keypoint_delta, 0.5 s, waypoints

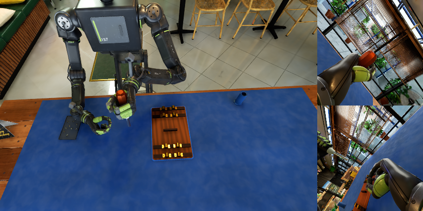R -245 699 339, 99 -7 12, 12 0 -99, 0, tips 18 38 106, 20 51 108, 7 45 64, -10 43 57, -22 41 51. L -174 423 239, -73 -11 -67, -68 9 73, 0, tips 35 -63 103, 20 -37 69, 5 -36 69, -9 -32 65, -22 -30 62. Base. Camera 824, -2 85 53, 100 2 0

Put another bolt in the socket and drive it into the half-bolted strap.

R499500500501500500501500500t500504498i501496498m500499500r500500500l500500500 L414489559499498501499498501t499498499i502490489m500490489r498489488l499490483 B500500500
